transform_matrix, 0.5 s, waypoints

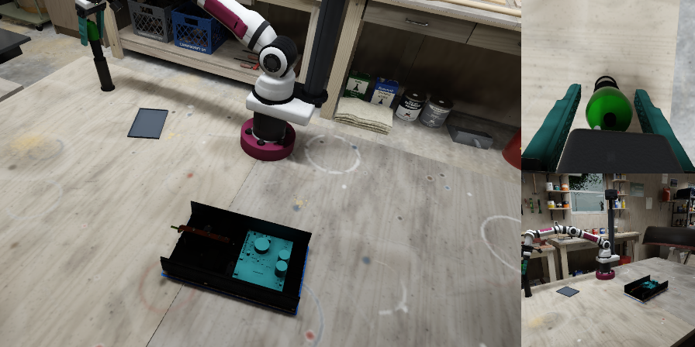R -22 -627 943, -1 -31 -95, -100 4 0, 56. Camera 760 214 1432, -67 -20 -72, -36 93 8
matrix: -0.040 -0.999 -0.011 -0.022 -0.951 0.042 -0.307 -0.627 0.307 -0.002 -0.952 0.943; gripper: 0.056

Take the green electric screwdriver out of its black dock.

matrix: -0.040 -0.999 -0.011 -0.022 -0.950 0.041 -0.308 -0.627 0.308 -0.002 -0.951 0.943; gripper: 0.020
